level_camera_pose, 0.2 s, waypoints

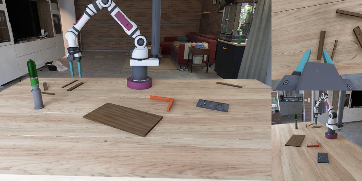R -378 324 1193, 3 100 0, -97 3 26, 42. Camera 410, 0 34 94, 100 0 0
R405581548503600500403503526042

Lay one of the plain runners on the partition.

R402591554500600500404500527042
